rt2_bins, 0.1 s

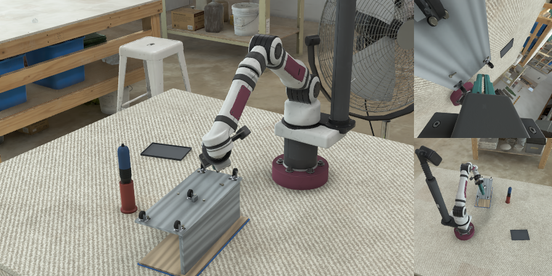R 332 -70 164, -60 -52 -61, -13 -70 71, 5. Camera 1475 824 887, -71 -57 -41, -61 79 -3

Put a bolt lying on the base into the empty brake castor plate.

0 127 130 128 120 113 108 241
